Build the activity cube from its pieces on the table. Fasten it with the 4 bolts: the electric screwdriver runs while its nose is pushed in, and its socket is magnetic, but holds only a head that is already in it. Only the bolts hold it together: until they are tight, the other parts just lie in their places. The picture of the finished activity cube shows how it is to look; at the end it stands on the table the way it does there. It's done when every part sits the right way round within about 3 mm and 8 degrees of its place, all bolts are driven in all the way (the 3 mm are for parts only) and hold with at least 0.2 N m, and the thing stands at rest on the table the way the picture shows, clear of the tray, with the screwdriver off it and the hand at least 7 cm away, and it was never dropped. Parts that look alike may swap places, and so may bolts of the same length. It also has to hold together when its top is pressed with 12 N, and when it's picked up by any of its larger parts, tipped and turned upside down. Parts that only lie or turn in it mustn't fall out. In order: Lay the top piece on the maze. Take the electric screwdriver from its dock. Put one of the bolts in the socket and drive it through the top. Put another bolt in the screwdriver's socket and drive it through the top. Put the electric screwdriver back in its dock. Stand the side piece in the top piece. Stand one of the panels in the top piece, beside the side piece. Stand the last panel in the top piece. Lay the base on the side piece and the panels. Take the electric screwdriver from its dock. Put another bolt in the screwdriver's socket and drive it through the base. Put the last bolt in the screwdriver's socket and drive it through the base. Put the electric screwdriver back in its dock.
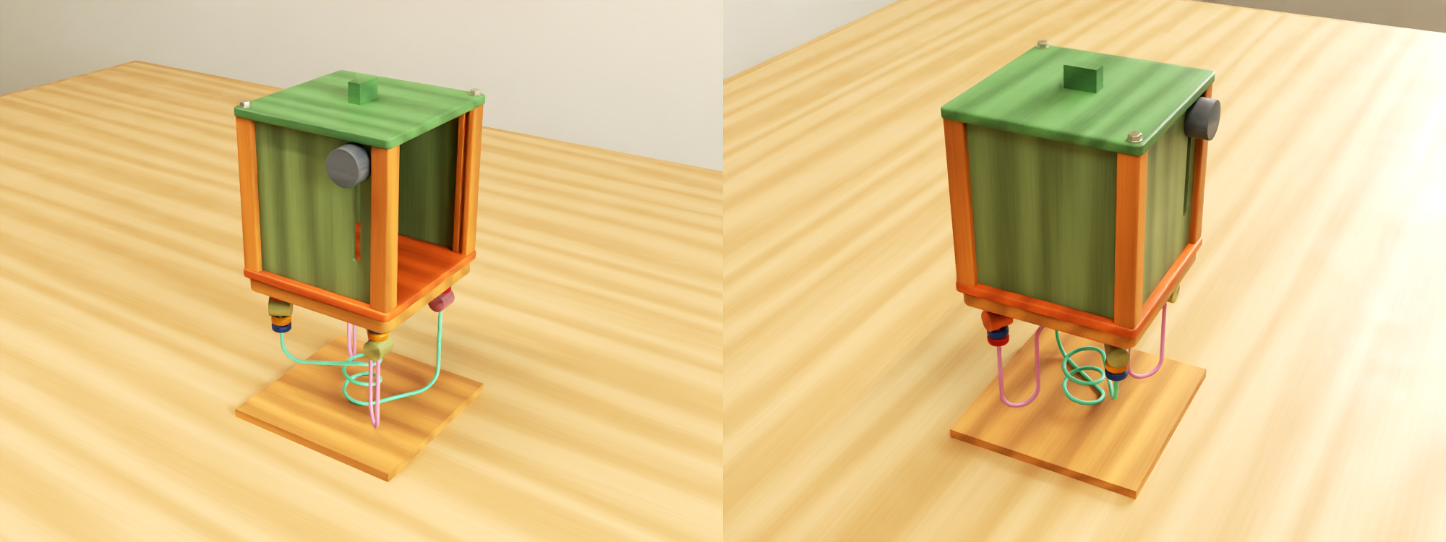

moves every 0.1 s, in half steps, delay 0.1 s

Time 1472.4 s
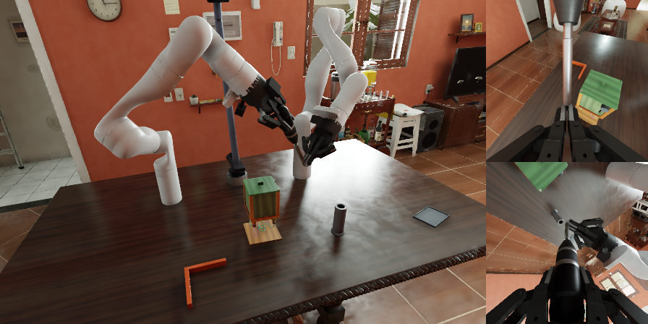C526 R524559423568572515528456585036e417559409 L543597439440561449436501577002e582496538

R501498502500500500500
hold
hold
hold
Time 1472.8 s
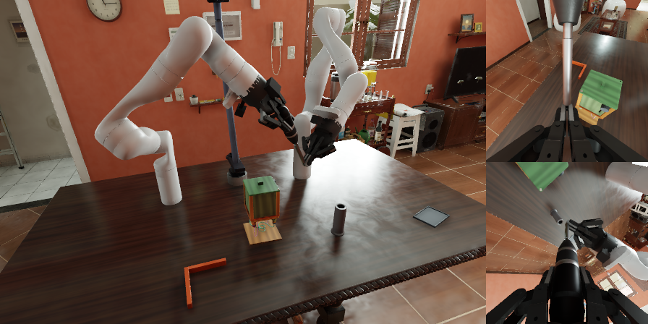C526 R524559423568572515528456585036e417559409 L543597440439561449436501577002e582496538

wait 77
L500500500500500500506
hold
hold
hold
hold
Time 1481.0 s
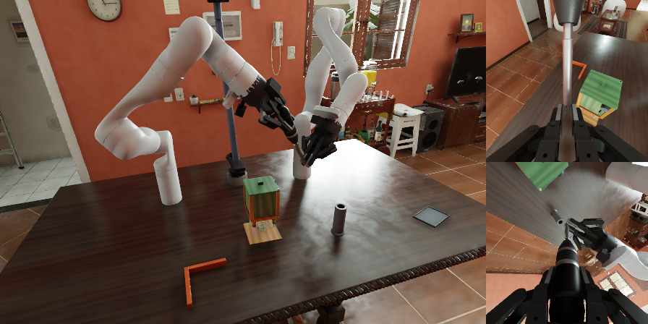C526 R525560423568572515528456585036e417559409 L543597440439561449436501577012e582496538

L509496507
L520490515
R492500506499504503500 L527484527498504501500
R479502518497508508500 L522484541498508501500
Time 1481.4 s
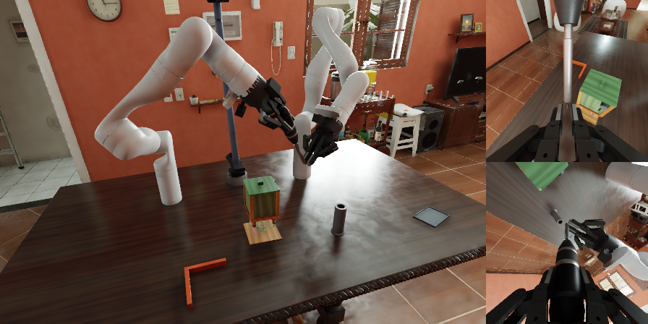C526 R525560423568572515528456585036e417559408 L545596441440561449436501577012e581495540

R462502534492512517500 L489502540498518505500
R446508547489516524500e484438529 L443524534497530508500
R432510560484522529500 L414540529498536510500
R422512567483526531500 L406540525496538511500
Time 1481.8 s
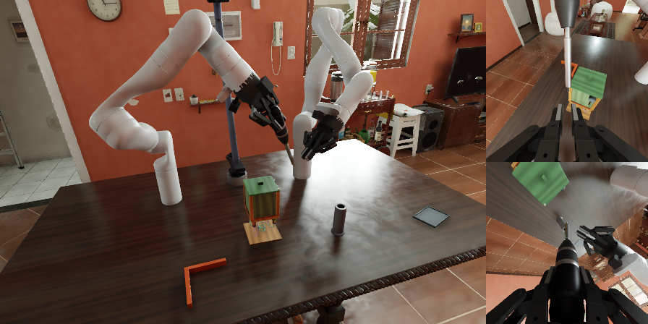C526 R517561430561579506539463584036e414551412 L543596449432558456446501584012e583496539

R419508570482526534500e474390577 L412538523496536511500
R418508568482528534500 L417536521496532511500
R426510565482526530500e476394595 L434536514497522508500
R438520558485522526500e479410592 L454538505497512503500
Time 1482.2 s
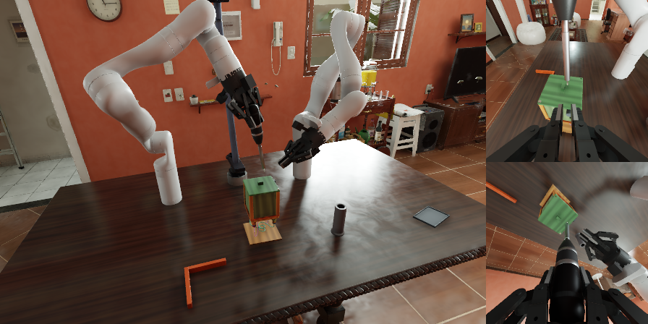C526 R501563444540590485561486578036e409529426 L524604454419551473469501595012e597502523

R461528535492514517500 L471534499498504501500
R483532512 L481530497
R496524500 L490524498500500500500
L497518497
